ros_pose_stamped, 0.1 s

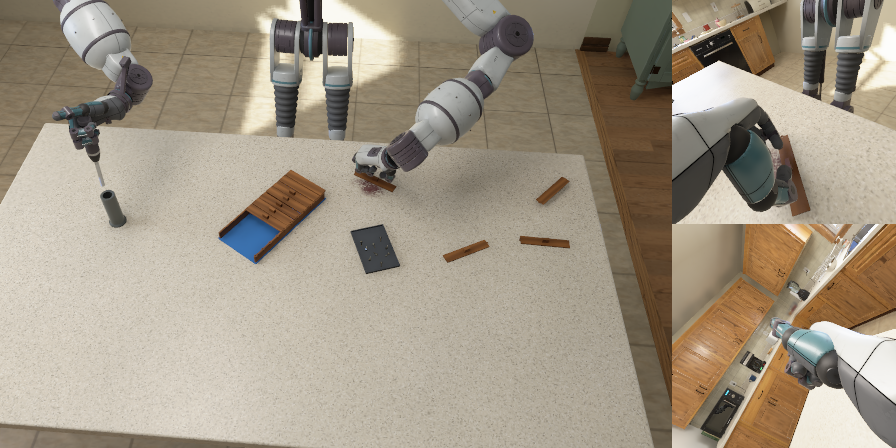R 698 -428 354, 92 40 0, 40 -92 0, 0, tips 85 117 98, 32 55 91, 7 54 87. L 428 235 31, -20 9 -98, 41 91 0, 16, tips 24 -33 133, 26 -84 135, 8 -54 93. Base. Camera 1721 210 1376, -63 -4 -77, -8 100 1
right_pose: {position: {x: 0.6982, y: -0.4283, z: 0.3536}, orientation: {x: -0.692, y: -0.144, z: -0.692, w: 0.144}}
right_gripper: {position: 0.0000}
right_thumb: {thumb_x: 0.0853, thumb_y: 0.1169, thumb_z: 0.0984}
right_index: {index_x: 0.0318, index_y: 0.0547, index_z: 0.0907}
right_middle: {middle_x: 0.0067, middle_y: 0.0536, middle_z: 0.0874}
left_pose: {position: {x: 0.4283, y: 0.2345, z: 0.0306}, orientation: {x: -0.210, y: -0.971, z: -0.024, w: 0.109}}
left_gripper: {position: 0.0161}
left_thumb: {thumb_x: 0.0239, thumb_y: -0.0326, thumb_z: 0.1331}
left_index: {index_x: 0.0255, index_y: -0.0840, index_z: 0.1353}
left_middle: {middle_x: 0.0084, middle_y: -0.0542, middle_z: 0.0928}
base: {forward: 0.0000, left: 0.0000, turn_left: 0.000}

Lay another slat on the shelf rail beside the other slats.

right_pose: {position: {x: 0.6981, y: -0.4282, z: 0.3540}, orientation: {x: -0.695, y: -0.145, z: -0.690, w: 0.143}}
right_thumb: {thumb_x: 0.0830, thumb_y: 0.1178, thumb_z: 0.0984}
right_index: {index_x: 0.0324, index_y: 0.0550, index_z: 0.0870}
right_middle: {middle_x: 0.0067, middle_y: 0.0547, middle_z: 0.0827}
left_pose: {position: {x: 0.4294, y: 0.2339, z: 0.0168}, orientation: {x: -0.219, y: -0.969, z: -0.025, w: 0.109}}
left_thumb: {thumb_x: 0.0239, thumb_y: -0.0324, thumb_z: 0.1331}
left_index: {index_x: 0.0250, index_y: -0.0837, index_z: 0.1356}
left_middle: {middle_x: 0.0084, middle_y: -0.0542, middle_z: 0.0930}
base: {forward: 0.0001, left: -0.0002, turn_left: 0.000}
